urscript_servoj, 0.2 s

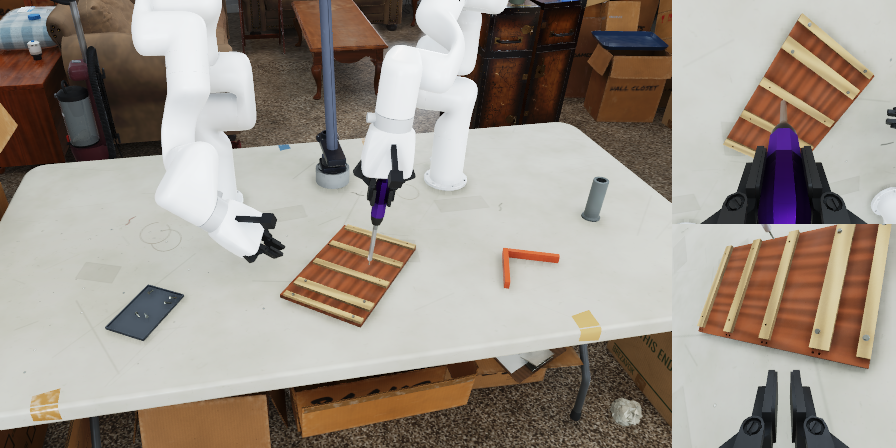R joints -6 6 1 142 57 59 -105, 426 -215 92, -6 73 -68, 83 -35 -44, 10. L joints 26 6 10 109 4 60 29, 476 16 238, 2 -11 -99, -9 -99 11, 27. Camera 1471 -266 861, -81 15 -56, 18 98 0
servoj([-0.1076, 0.1121, 0.0231, 2.4723, 1.0010, 1.0281, -1.8385]) # right
rq_move(226) # right
servoj([0.4486, 0.1081, 0.1730, 1.9058, 0.0704, 1.0535, 0.4975]) # left
rq_move(177) # left

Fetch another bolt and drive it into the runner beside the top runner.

servoj([-0.1314, 0.1075, -0.0377, 2.4299, 0.8028, 1.0475, -1.4351]) # right
servoj([0.4697, 0.1634, 0.1669, 1.8422, -0.0220, 1.0994, 0.6224]) # left
rq_move(251) # left
